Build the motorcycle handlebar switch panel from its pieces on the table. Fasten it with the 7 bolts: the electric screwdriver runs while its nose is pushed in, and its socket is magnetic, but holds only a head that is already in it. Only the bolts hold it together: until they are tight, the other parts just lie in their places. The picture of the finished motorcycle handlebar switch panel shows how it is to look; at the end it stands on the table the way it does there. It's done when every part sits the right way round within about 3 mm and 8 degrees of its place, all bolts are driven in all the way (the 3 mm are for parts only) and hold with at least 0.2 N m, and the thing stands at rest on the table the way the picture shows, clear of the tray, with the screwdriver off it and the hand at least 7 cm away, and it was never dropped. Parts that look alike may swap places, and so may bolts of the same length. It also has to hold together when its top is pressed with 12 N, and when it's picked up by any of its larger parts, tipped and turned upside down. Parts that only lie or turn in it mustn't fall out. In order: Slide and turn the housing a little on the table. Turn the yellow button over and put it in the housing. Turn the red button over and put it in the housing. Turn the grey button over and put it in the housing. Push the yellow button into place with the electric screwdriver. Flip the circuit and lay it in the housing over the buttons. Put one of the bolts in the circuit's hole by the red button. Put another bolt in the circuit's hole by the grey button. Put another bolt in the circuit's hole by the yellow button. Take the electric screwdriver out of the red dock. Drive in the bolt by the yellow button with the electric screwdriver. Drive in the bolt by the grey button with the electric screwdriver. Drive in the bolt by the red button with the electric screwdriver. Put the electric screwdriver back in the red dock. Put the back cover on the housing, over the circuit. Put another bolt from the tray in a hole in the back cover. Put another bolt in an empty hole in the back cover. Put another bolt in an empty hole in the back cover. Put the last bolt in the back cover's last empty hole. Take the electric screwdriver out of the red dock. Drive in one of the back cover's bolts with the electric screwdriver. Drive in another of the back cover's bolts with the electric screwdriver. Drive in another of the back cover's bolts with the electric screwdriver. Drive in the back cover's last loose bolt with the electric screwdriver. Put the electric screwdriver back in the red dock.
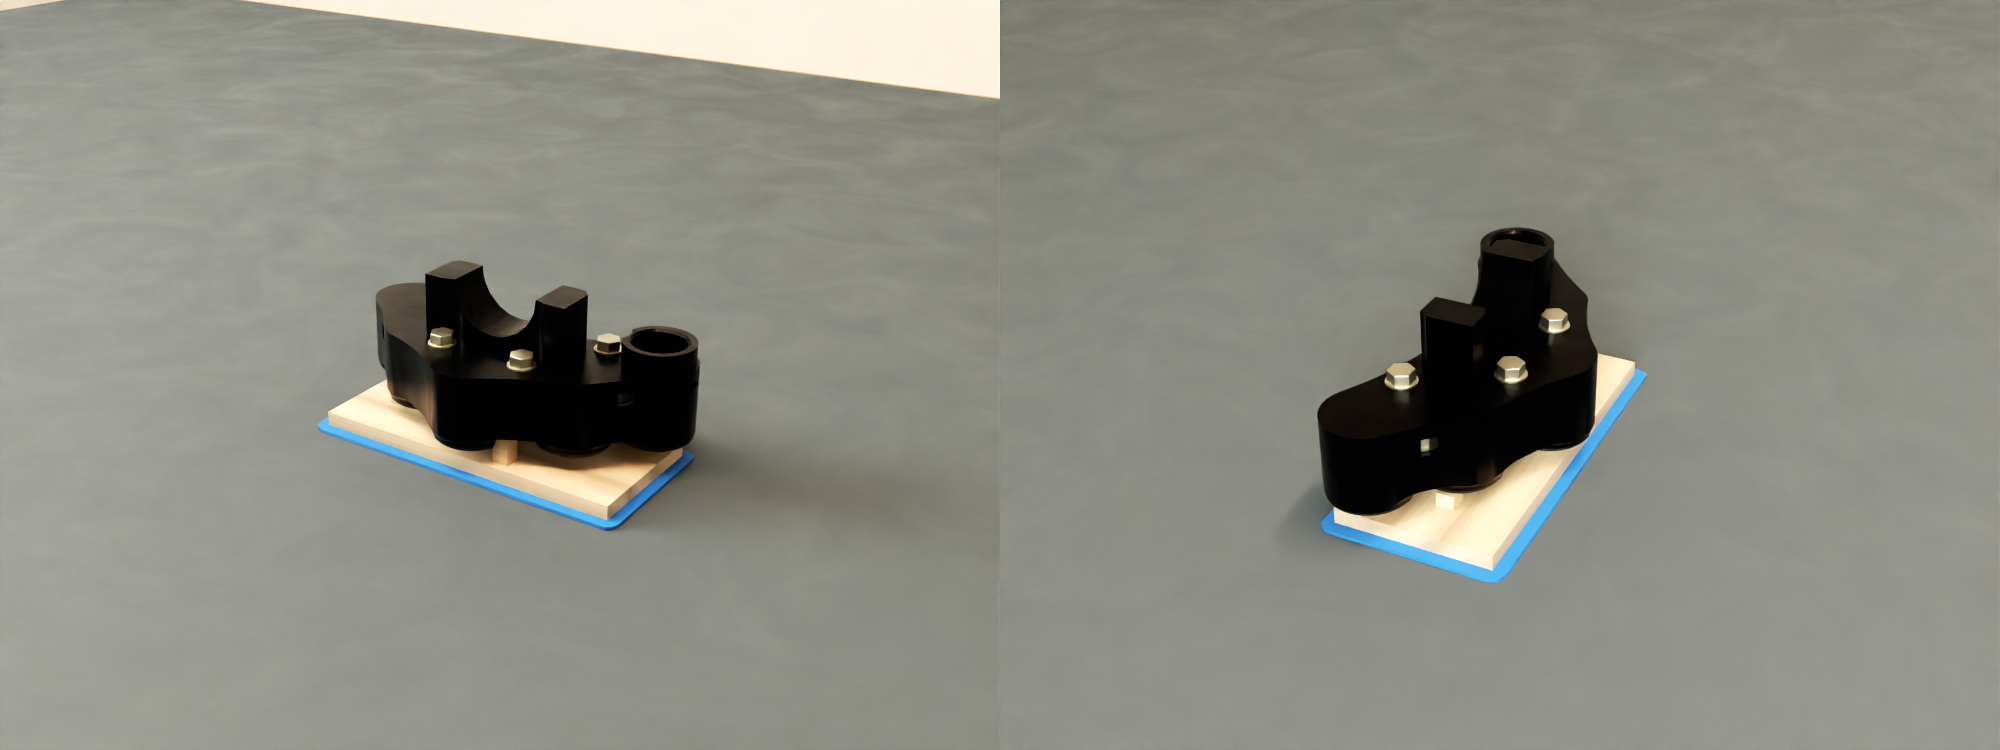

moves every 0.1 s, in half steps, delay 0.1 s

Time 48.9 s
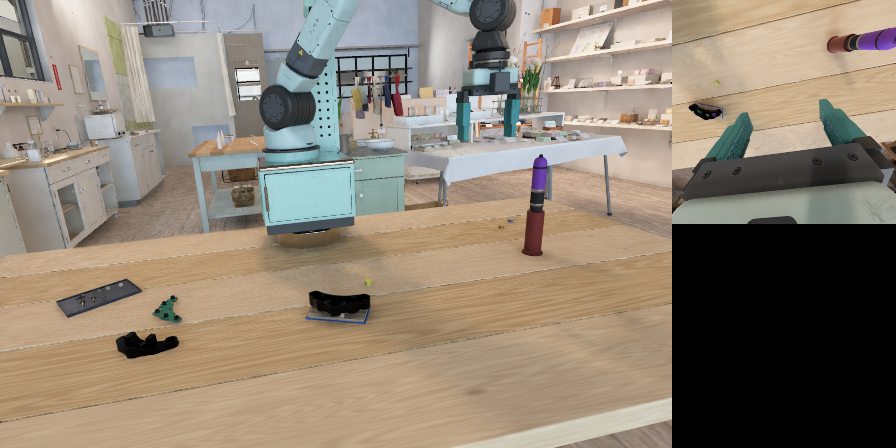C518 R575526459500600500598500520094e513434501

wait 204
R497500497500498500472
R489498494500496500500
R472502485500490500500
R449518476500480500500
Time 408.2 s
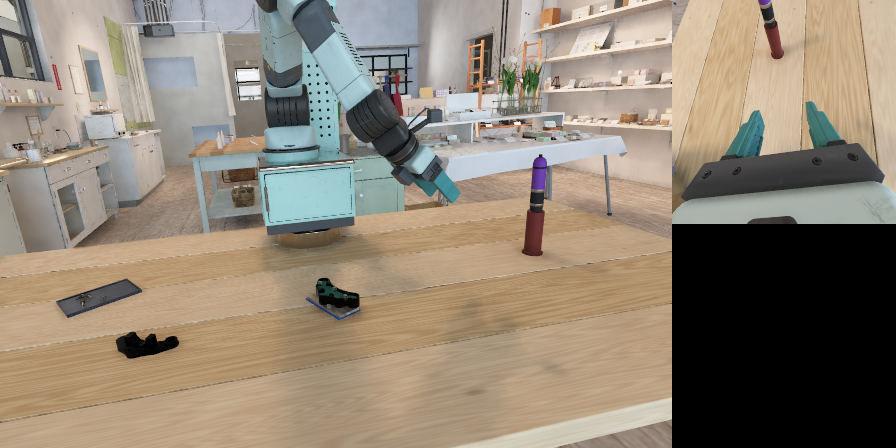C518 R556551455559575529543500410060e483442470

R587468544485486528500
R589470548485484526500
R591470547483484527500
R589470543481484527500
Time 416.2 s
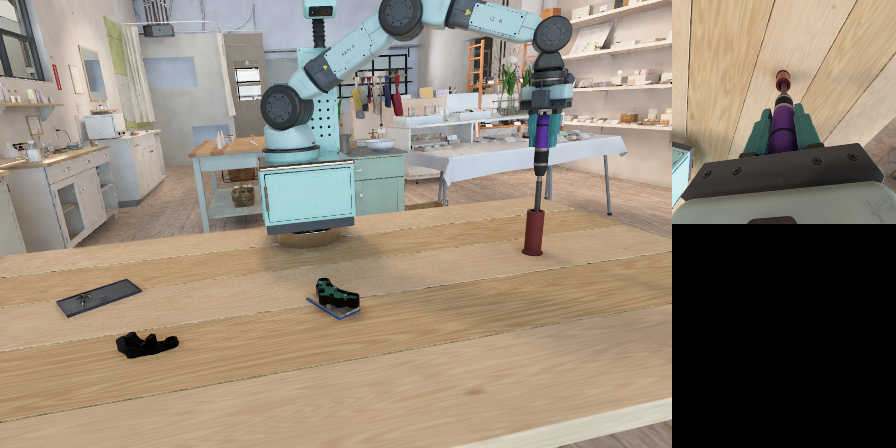C518 R615530483501600500572499431030e539456510

R444452469
R419478456
R408492450
R402500447
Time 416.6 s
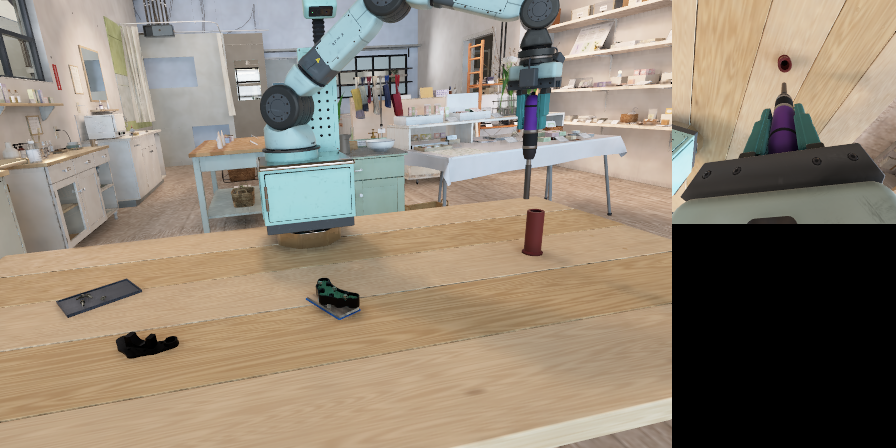C518 R600524475502600500572499431030e528443508

R403502449e440454480
R402502446
R403500445499500503500
R403502445
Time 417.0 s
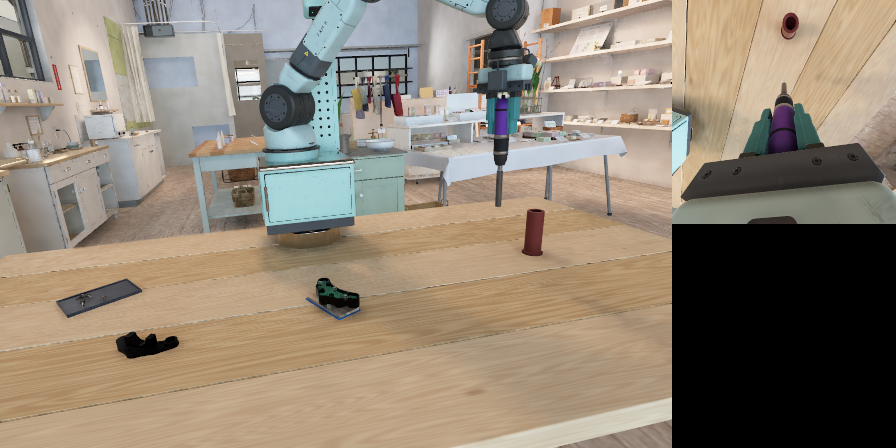C518 R580525464501600500572499431030e516434505

R406504446
R405506448
R408506451
R406508450
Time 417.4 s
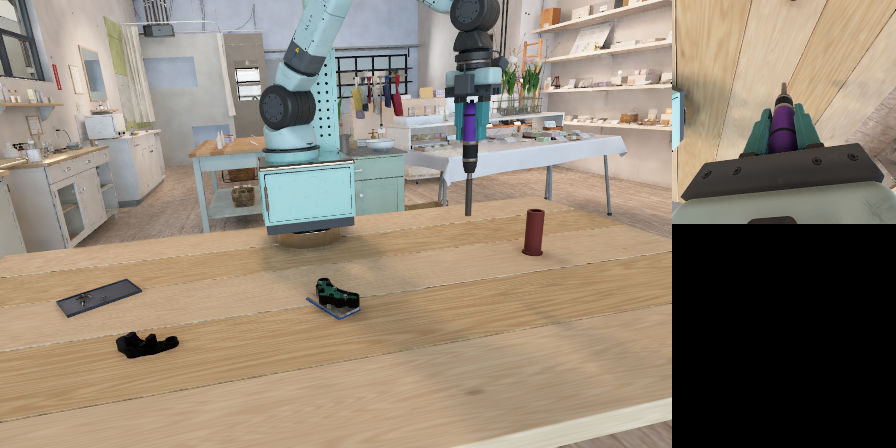C518 R560526453501600499572499431030e506429502

R407512452
R404514451
R407512452
R407512448
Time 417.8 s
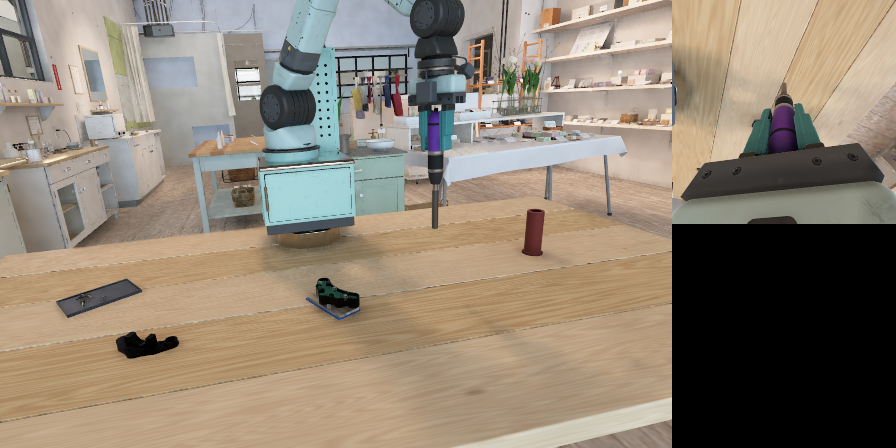C518 R540529444500600500572499431030e498427499

R407514443
R405516442
R408516450
R405518448
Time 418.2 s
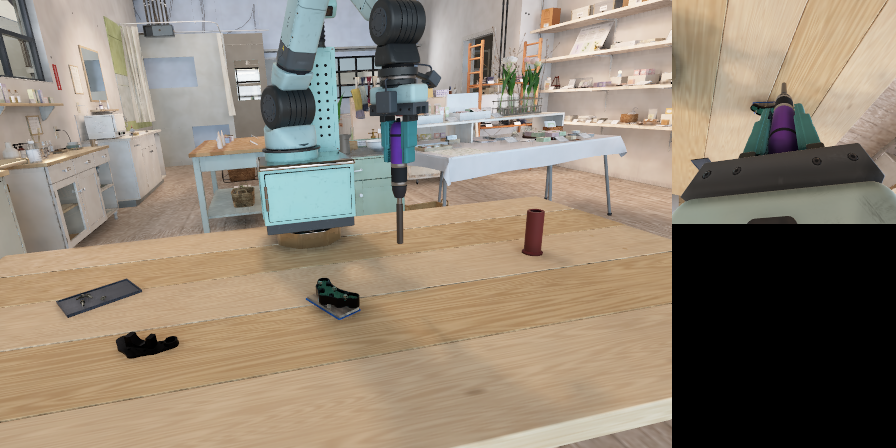C518 R521533432500600500572499431030e491427493

R405518448
R414518454
R420520458
R439528467
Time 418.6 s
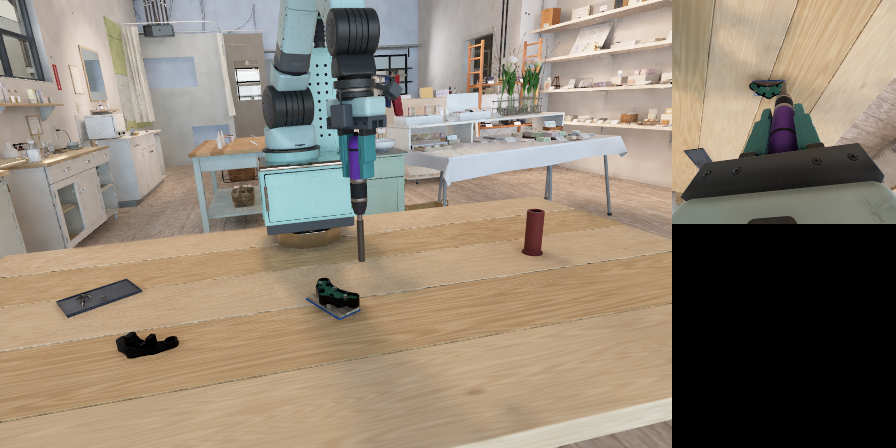C518 R500538422500600500572500431030e485429486

R456534477
R478530489
R492522497
R499512498
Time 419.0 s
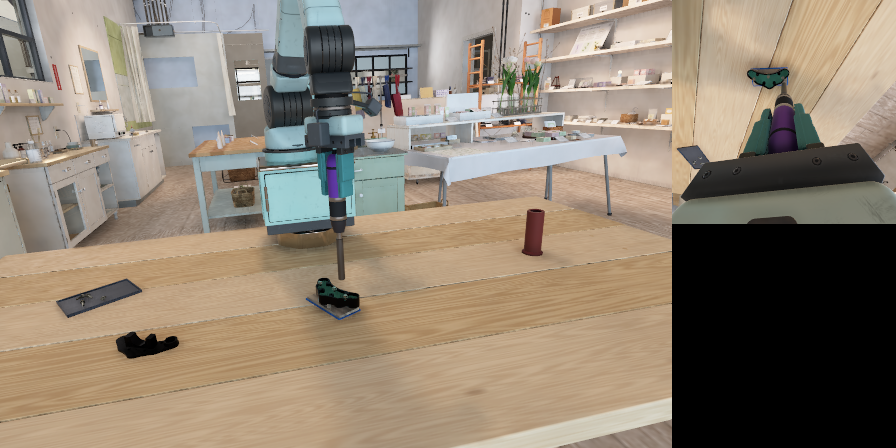C518 R496543420500600500572499431030e484432482

hold
hold
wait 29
R502504504
R506514508502500499500
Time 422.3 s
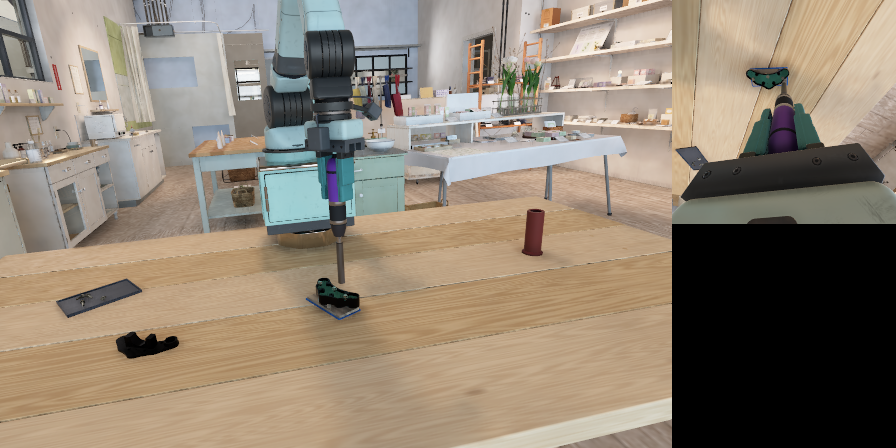C518 R496544420500600499572500431030e484432481

R506522510
R504524509
R502520506
R501514502
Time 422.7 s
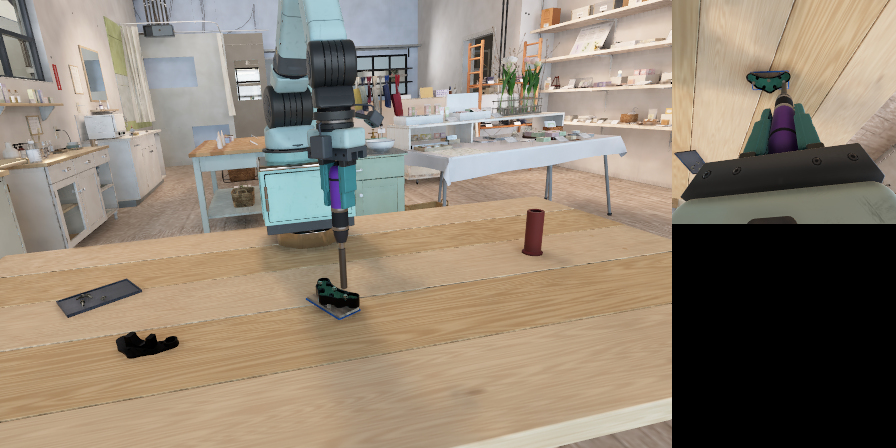C518 R497549422500600500572500431030e485434479

hold
R500500500
hold
hold
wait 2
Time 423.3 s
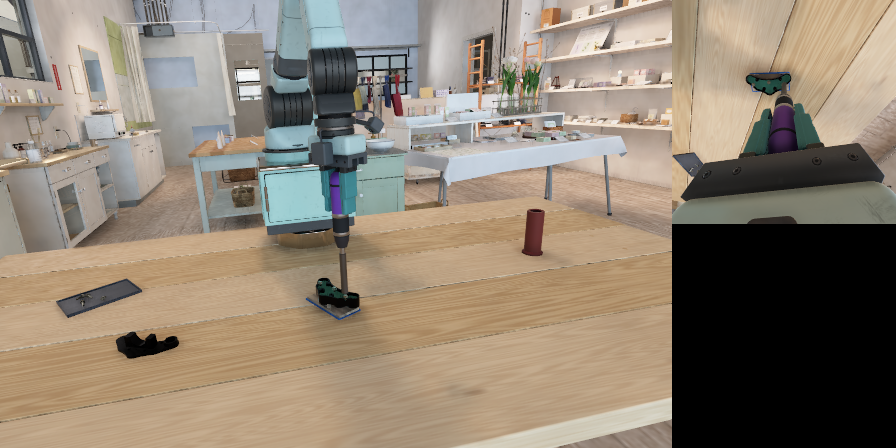C518 R497550422501600500572500431030e485434479

hold
R500500500
R502502499
R502504499
R502504499
R500504500
hold
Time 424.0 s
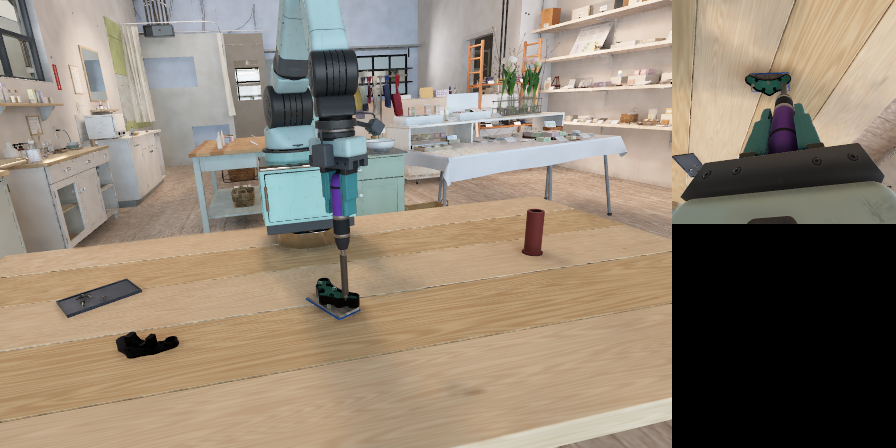C518 R498551422501600500572500431030e486435478

R500502500
R502504499
hold
R502502499
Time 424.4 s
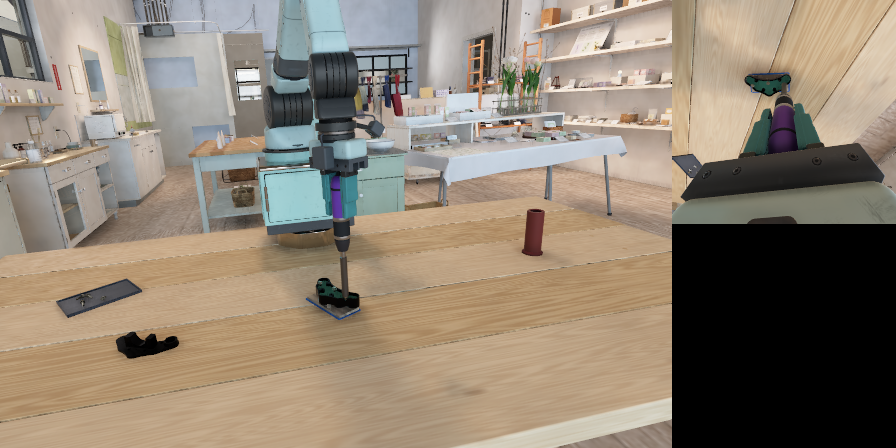C518 R498552422500600500572500431030e486435478

R500502500
R500504500
hold
R500504500
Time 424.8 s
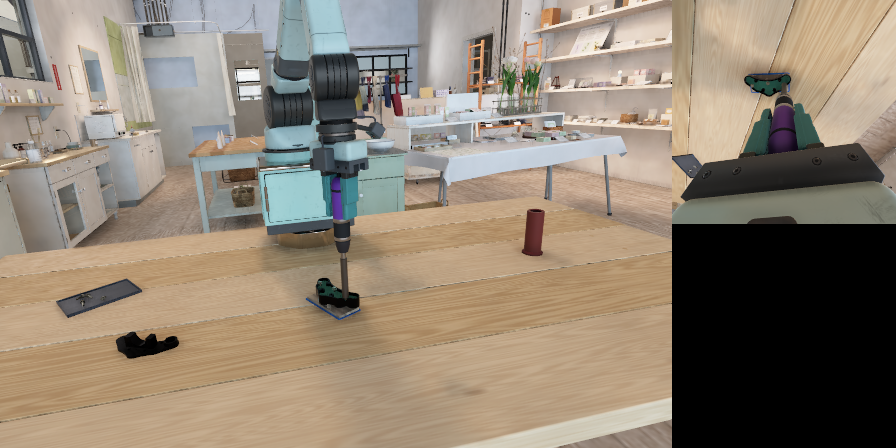C518 R498553421500600501572500431030e486436478

R500506500
hold
R498506501
R498506501
R500508500
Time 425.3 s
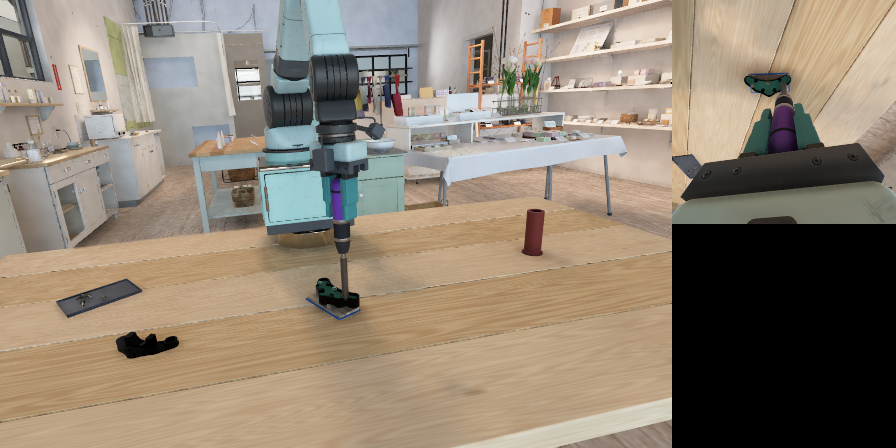C518 R497553421501600501572500431030e486436477

R500508500
hold
hold
hold
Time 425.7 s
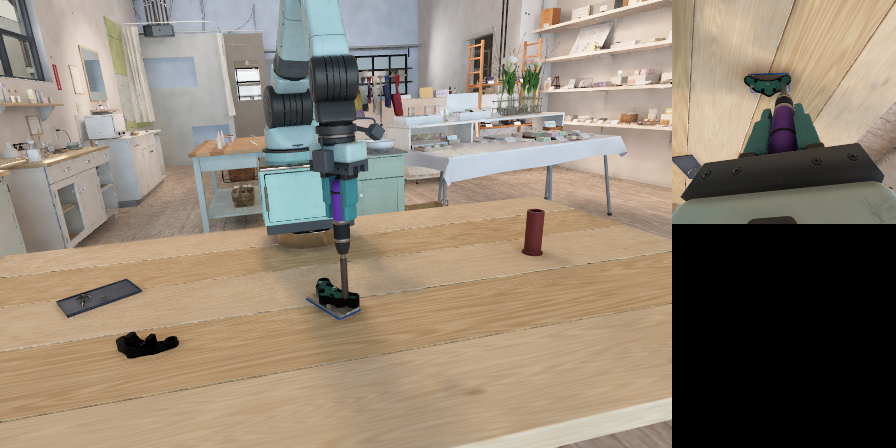C518 R497553421500600501572500431030e486436477

R500508500
hold
hold
R498508501
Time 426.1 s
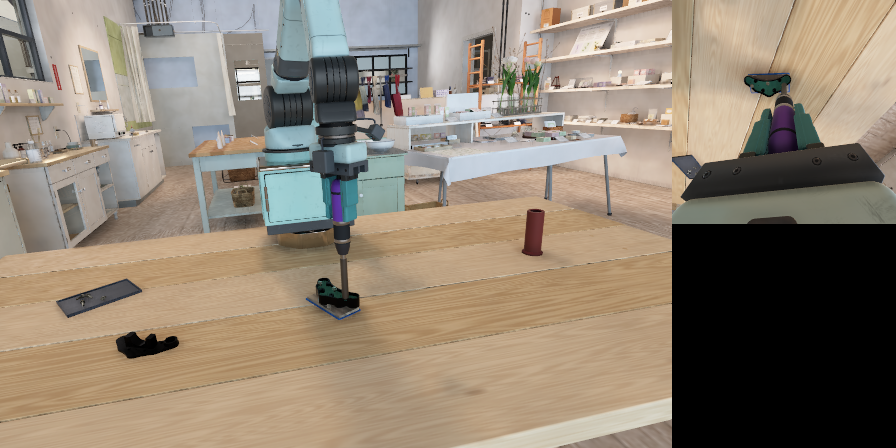C518 R498553421500600501572500431030e486436477

R499508503
hold
hold
hold
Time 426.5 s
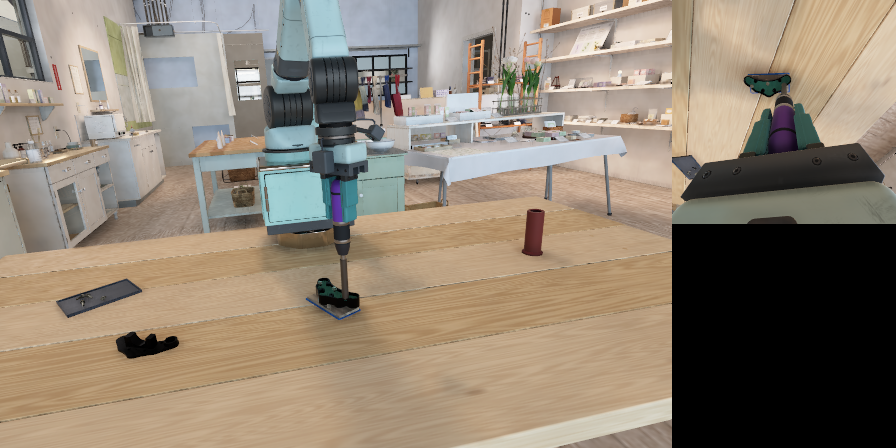C518 R497554422501600500572500431030e486436477

R500508500
hold
hold
R498508501
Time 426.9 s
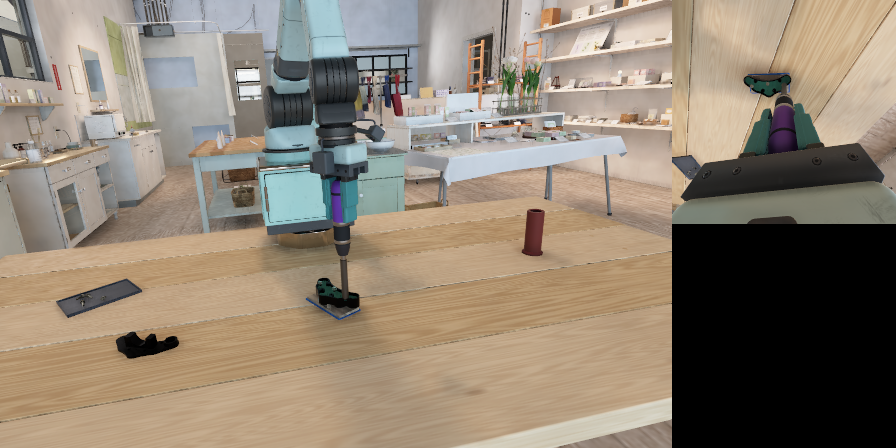C518 R497554421500600501572500431030e486436477

hold
hold
R501508502
hold
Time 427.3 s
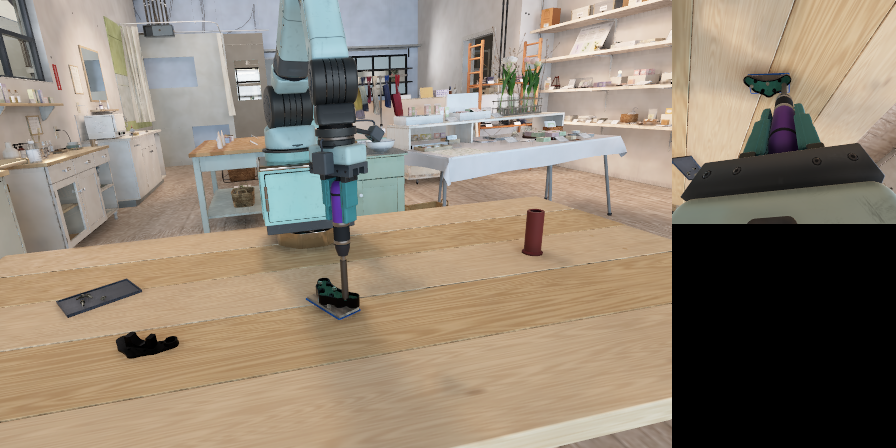C518 R497554421501600501572500431030e486436477

hold
hold
hold
hold
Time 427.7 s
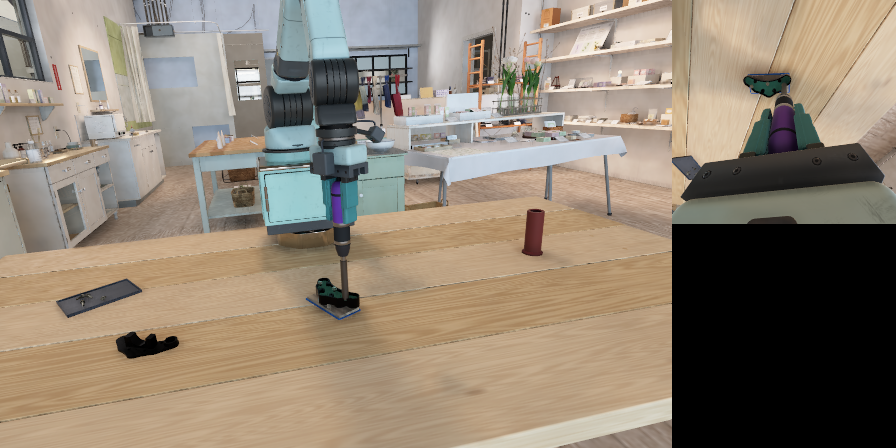C518 R498554421500600500572500431030e486436477

hold
R500506500
hold
hold
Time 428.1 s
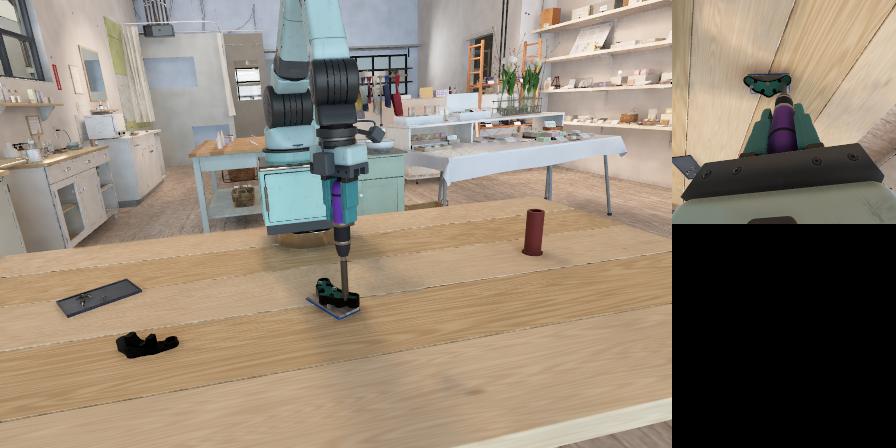C518 R498554421500600501573500431030e486437477

hold
hold
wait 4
R500502500500496500500
R501498502500492500500
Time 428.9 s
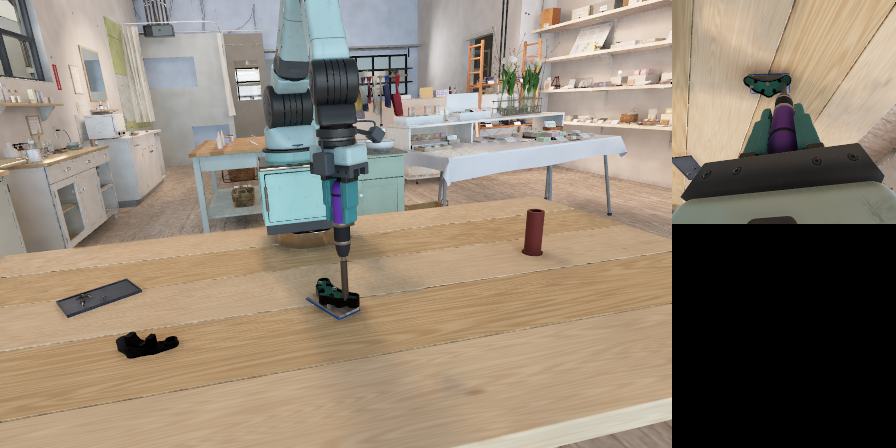C518 R498554421500600501573500432030e486436477

R499498503
R499498503
R498496501
R498492501500500500500
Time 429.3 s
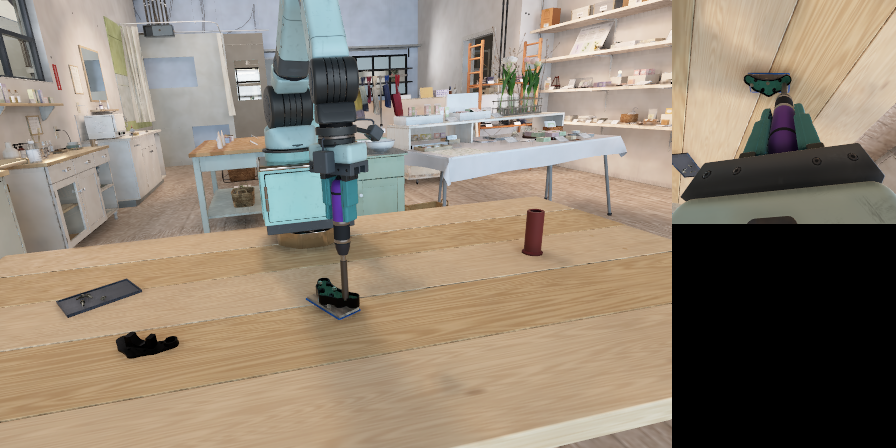C518 R497554422501600500574500433030e486436477

R498488501
R500486500
hold
hold
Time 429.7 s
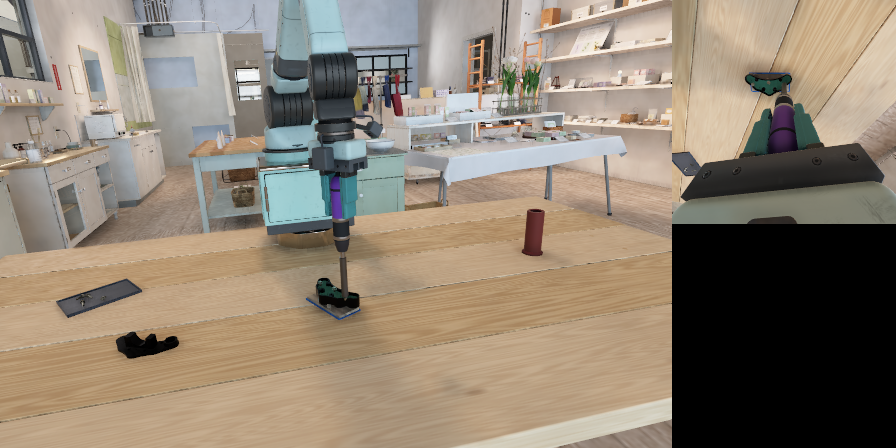C518 R497552422500600500574500433030e485435478

hold
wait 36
R498490501
R499480503
R493478514500502500500
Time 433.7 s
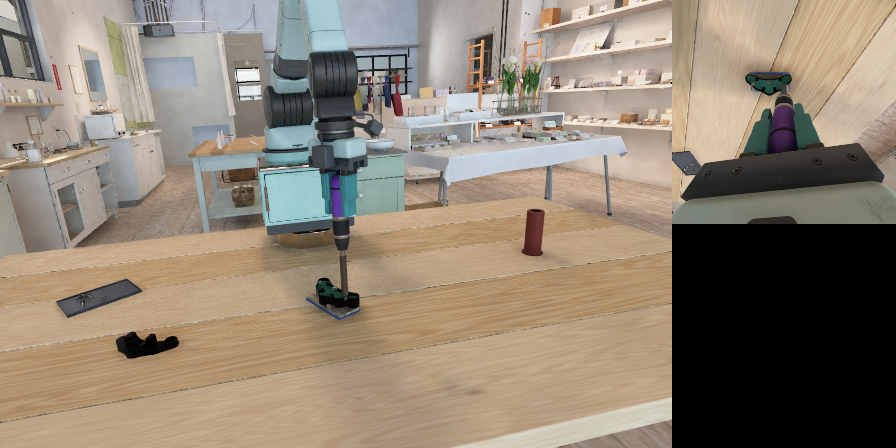C518 R497550422501600500574500433030e485434479

R484486528500504500500
R480494534500504500500
R481496532500504500500
R485500526
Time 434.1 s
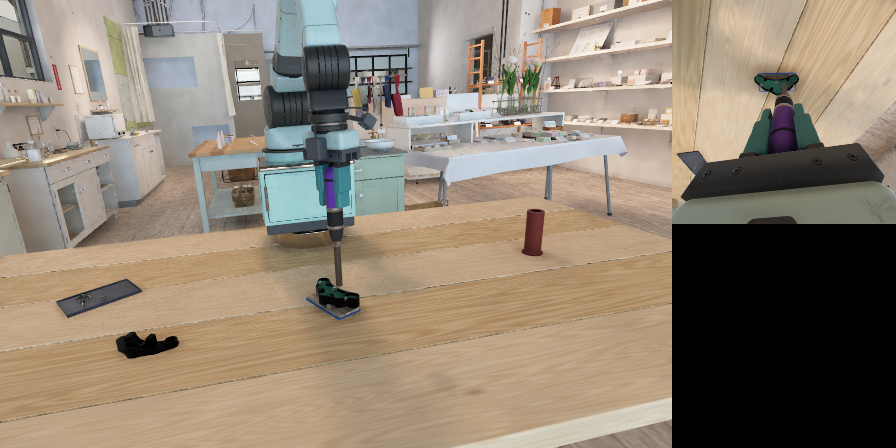C518 R494548428501600500573500431030e483430483

R490506517500502500500
R493508509
R496508506
hold
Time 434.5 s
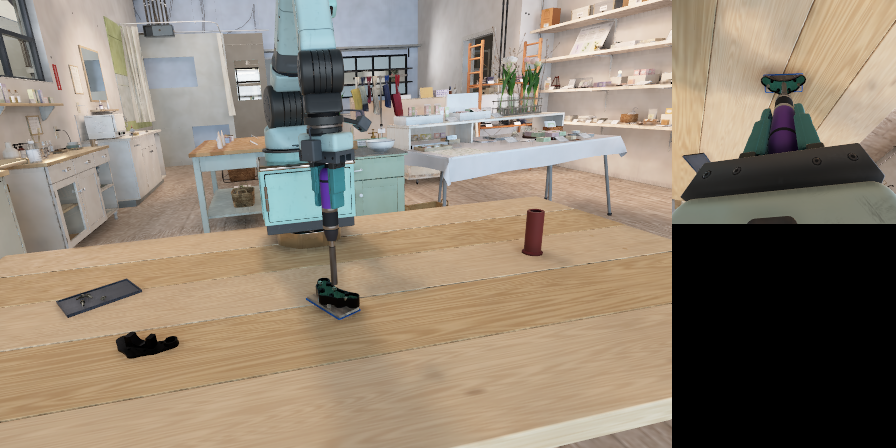C518 R492550431501600500572500431030e482430484

hold
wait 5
R500500500
R500502500
R500504500
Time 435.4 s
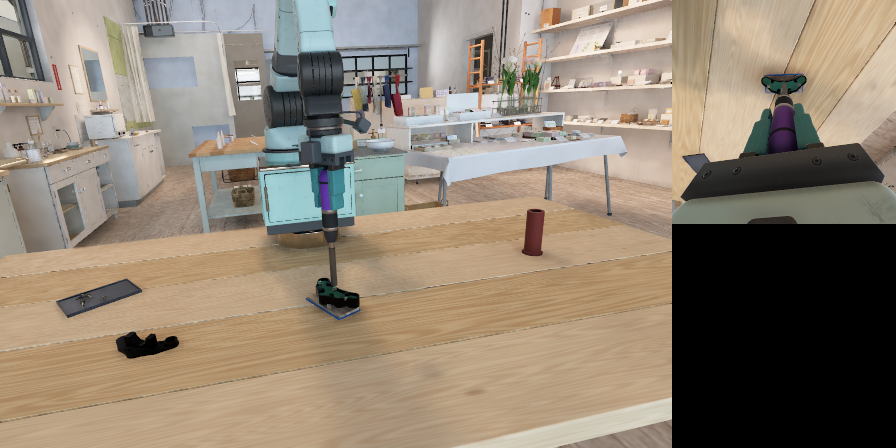C518 R492551431501600500572500431030e483430484

R498504501
R498504501
R500502500
R500502500
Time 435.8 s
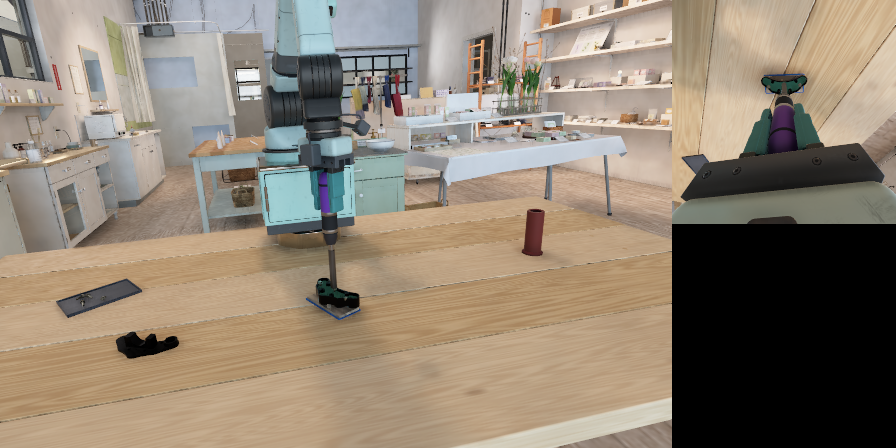C518 R492552431501600500572499431030e483431483

R500502500
R500504500
R500506500
hold
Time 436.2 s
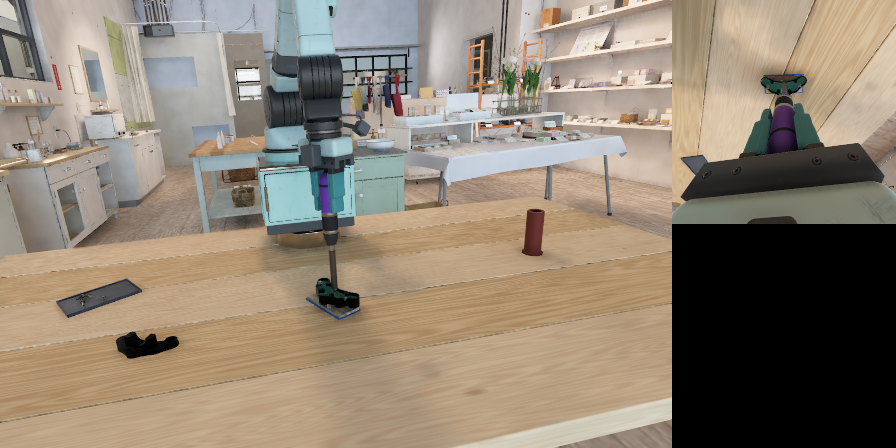C518 R492552431501600500572500431030e483431482

R500502500
hold
R500504500
R500506500
hold
R500506500
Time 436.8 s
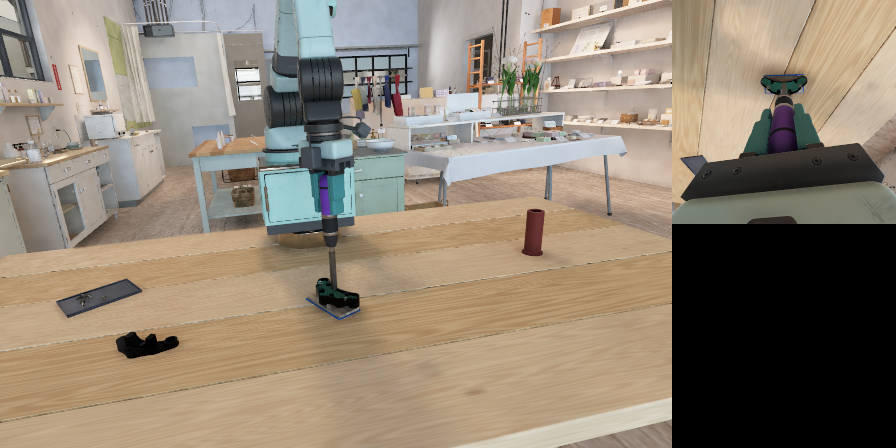C518 R492553431501600500572500431030e483431482

hold
R501508502
hold
R500508500
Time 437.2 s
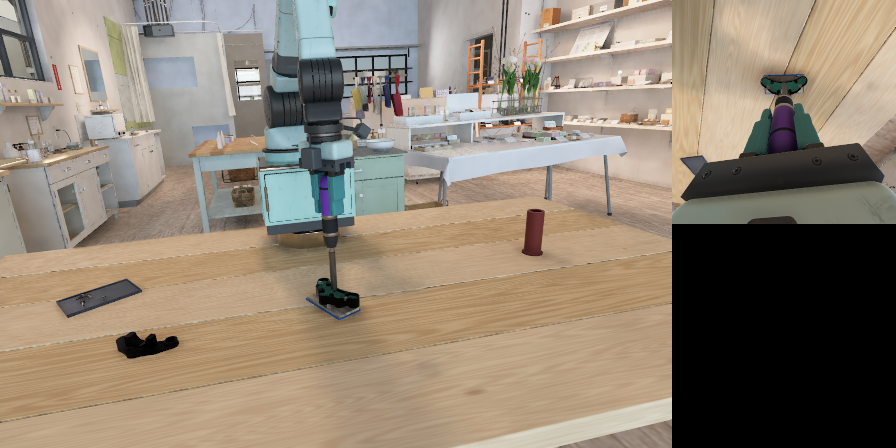C518 R492553431500600500572500431030e483431482

hold
hold
hold
hold
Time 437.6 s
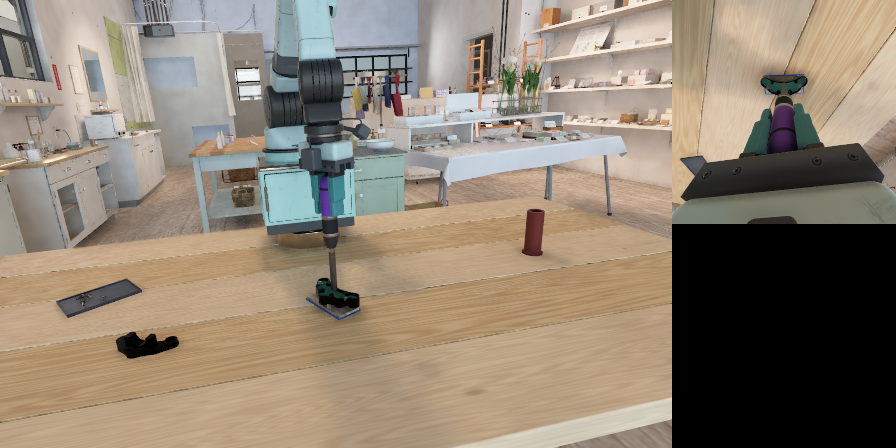C518 R492553431501600500572500431030e483432482

hold
hold
hold
R500508500
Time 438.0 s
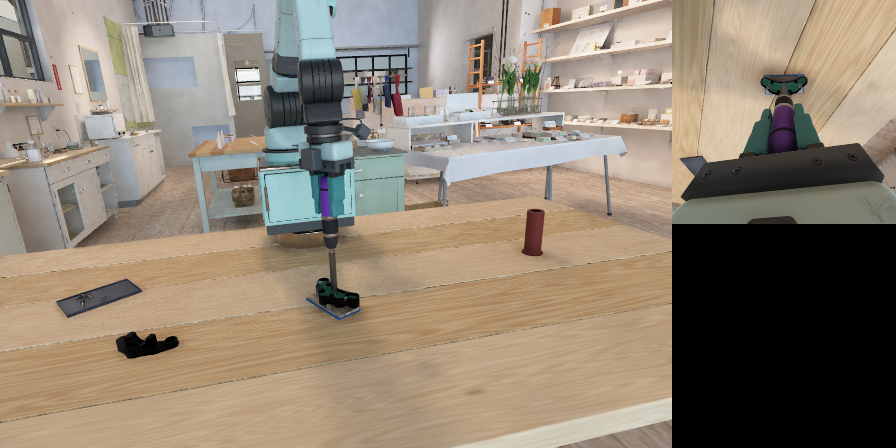C518 R492553431501600500572500431030e483432482

hold
hold
hold
hold
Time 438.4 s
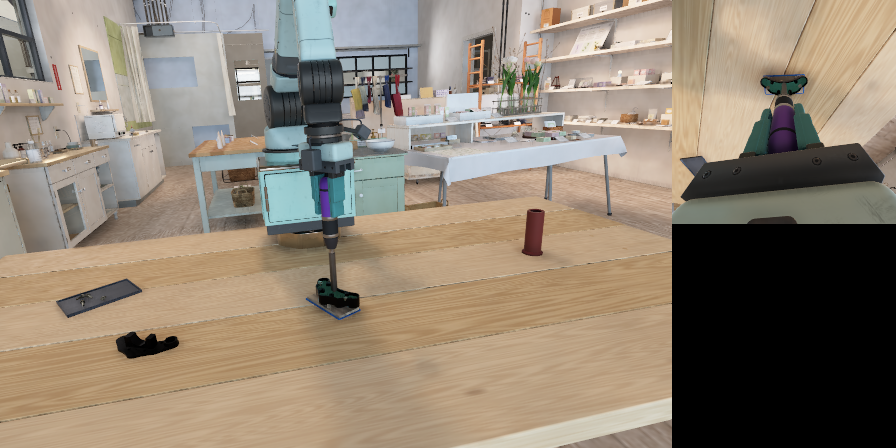C518 R492554431501600500572500431030e483432482

hold
R500508500
hold
hold
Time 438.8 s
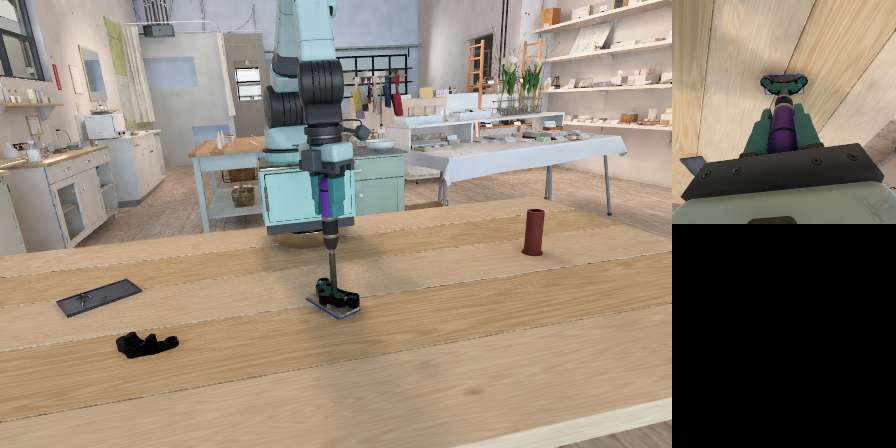C518 R492554431501600500572500431030e483432481

hold
hold
hold
R500508500
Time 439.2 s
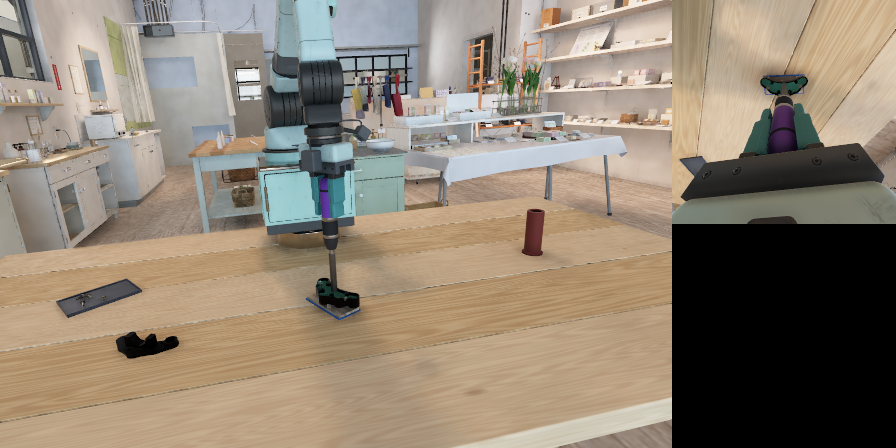C518 R492554431501600500572500431030e483432481

hold
R501506502
hold
hold
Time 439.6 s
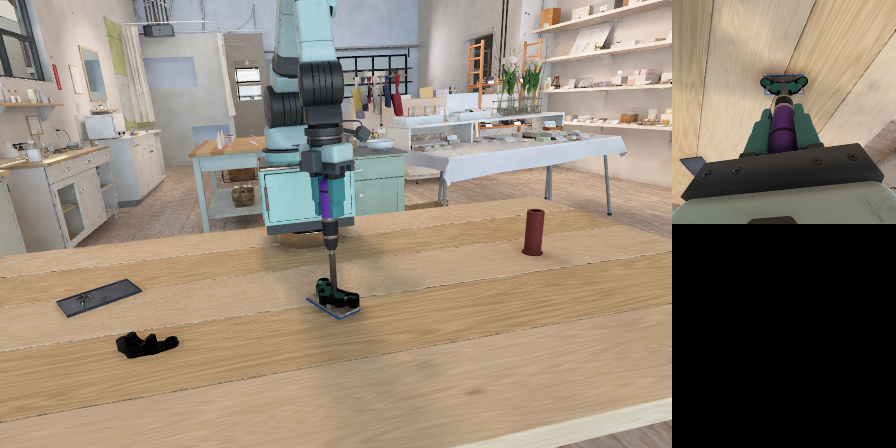C518 R492554431501600500572500431030e483432481

hold
hold
hold
hold
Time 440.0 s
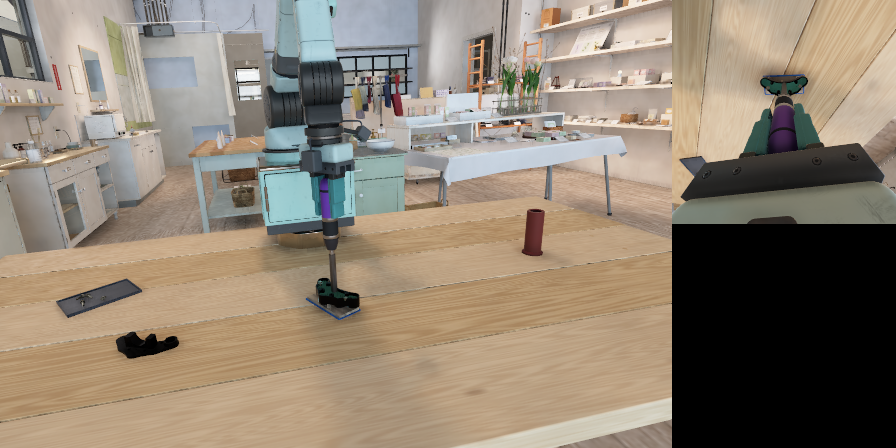C518 R492554431500600500572500431030e483432481

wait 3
R500504500
R498500501500496500500
R499498503500492500500
R499498503
R500496500
R500494500
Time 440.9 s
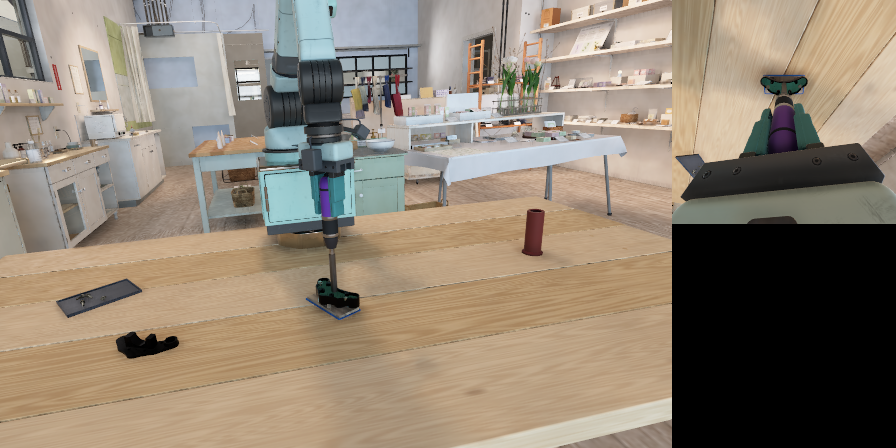C518 R492554431501600500574499433030e483431482

R500490500
R500486500
R500488500
hold
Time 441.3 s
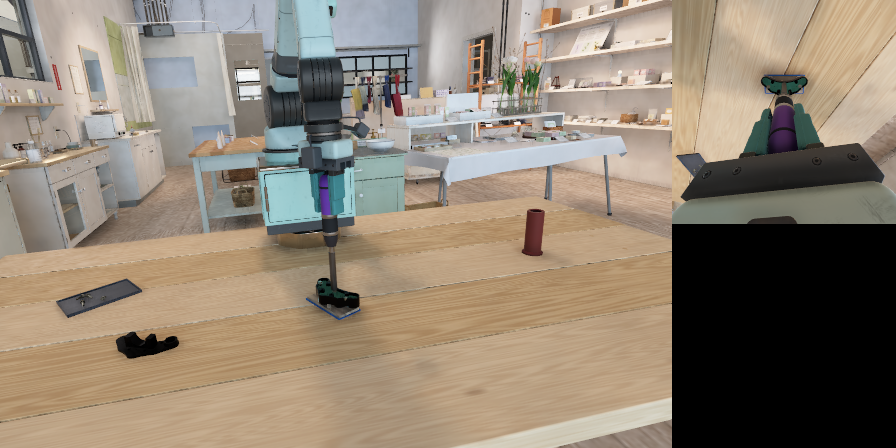C518 R492552431500600500574500433030e483431483

R500496500
hold
hold
hold
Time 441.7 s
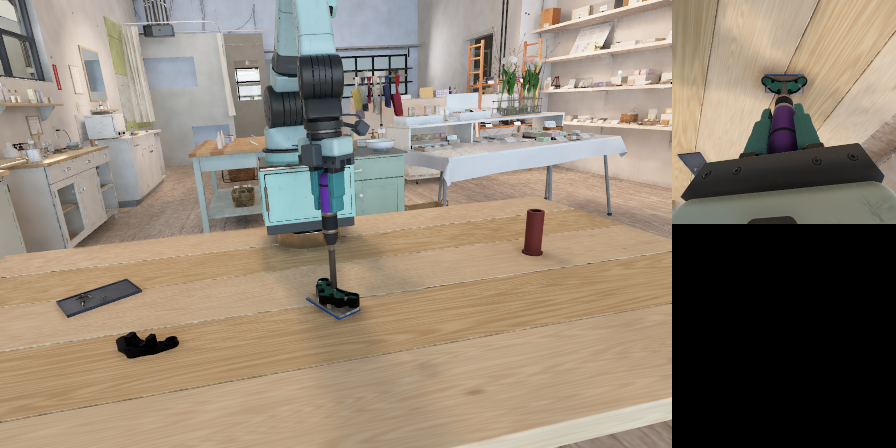C518 R492552431500600500574500433030e482431483

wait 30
R500494500
R499484503
R492478508
R480484519500502500500
R472492527500504500500
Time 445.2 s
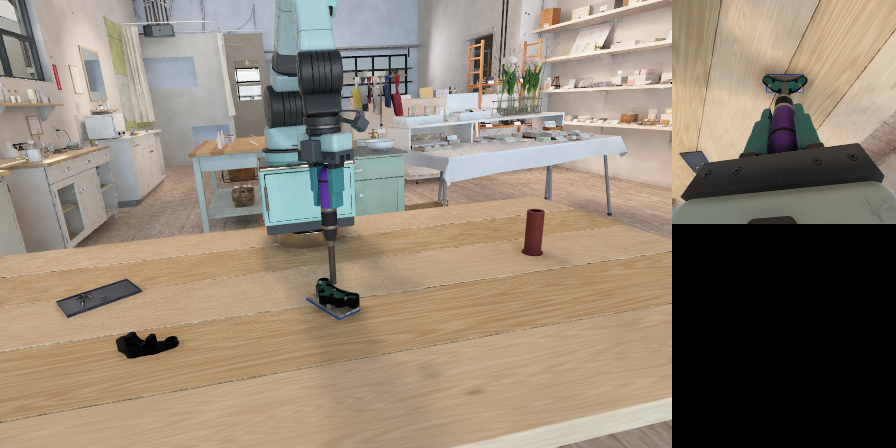C518 R491549432500600500574500433030e481428486

R473498529500506500500
R475500523
R483504516
R491506510502502499500
